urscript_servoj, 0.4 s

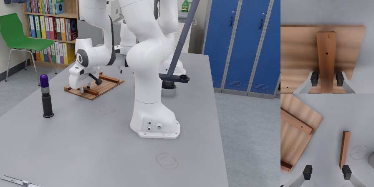R joints 14 5 48 156 -11 21 -33, 235 0 107, 0 0 -100, -97 -26 0, 60. L joints 18 24 10 145 -21 12 -152, 440 123 24, 1 0 -100, 33 94 0, 36. Camera -71 1325 632, 15 -89 -44, -98 -19 5
servoj([0.2357, 0.0899, 0.8413, 2.7244, -0.1952, 0.3601, -0.5782]) # right
rq_move(63) # right
servoj([0.3149, 0.4221, 0.1740, 2.5231, -0.3642, 0.2014, -2.6463]) # left
rq_move(142) # left

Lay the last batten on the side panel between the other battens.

servoj([0.2240, 0.3058, 0.2714, 2.5598, -0.2948, 0.2842, -2.7106]) # left
